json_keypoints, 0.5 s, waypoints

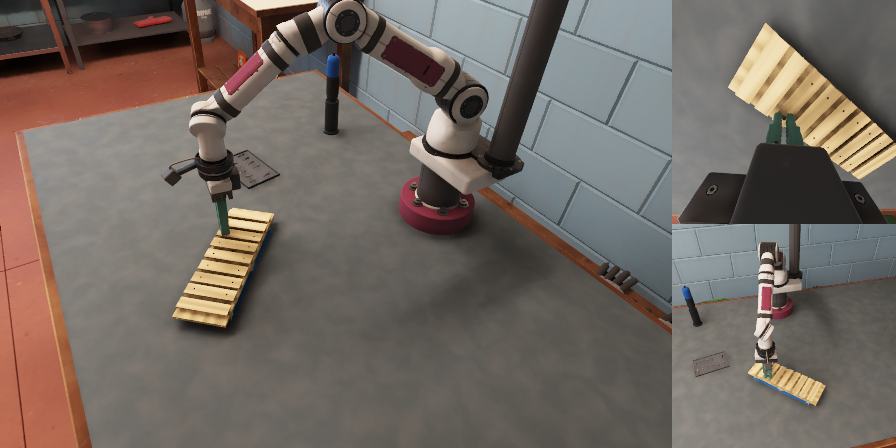R 467 -135 48, 1 -1 -100, 16 99 -1, 6. Camera 667 580 685, -42 -63 -66, -85 53 4
{"arm": {"points": [466.1, -133.6, 167.8, 464.9, -147.6, 47.9, 468.9, -121.9, 47.7]}}

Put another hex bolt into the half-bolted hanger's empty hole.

{"arm": {"points": [465.5, -133.4, 166.8, 459.6, -153.9, 46.9, 472.4, -114.9, 46.6]}}
